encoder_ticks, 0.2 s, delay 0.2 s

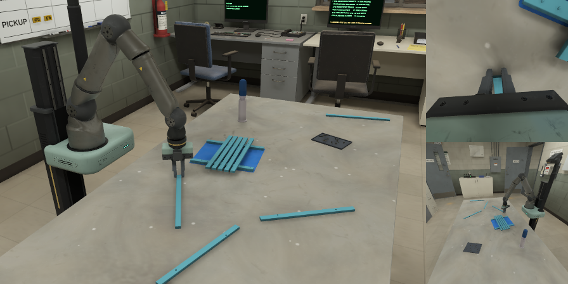R joints 1 30 2 121 -2 30 63, 473 7 12, 0 0 -100, 87 50 0, 17. Torso joints 430. Base. Camera 1144 -1056 725, -40 81 -42, 90 44 -2
2055,2389,2068,3420,2025,2386,2760,17,430,0,0,2048

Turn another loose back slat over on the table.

2055,2390,2069,3419,2025,2386,2760,50,430,0,0,2048
